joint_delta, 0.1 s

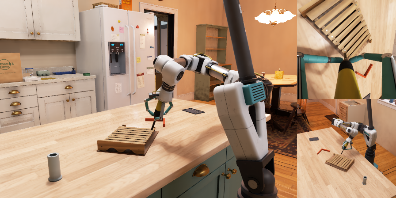R joints 122 22 -87 120 -101 100 -43, 517 6 108, 48 -9 -87, 65 -63 42, 21, tips 0 -17 166, 13 7 166, -16 8 166. Torso joints 156. Base. Camera -236 830 446, 68 -71 -20, -72 -69 -1

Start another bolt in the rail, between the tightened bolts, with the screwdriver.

R502501503498505501497485t500522485i483490488m526480476
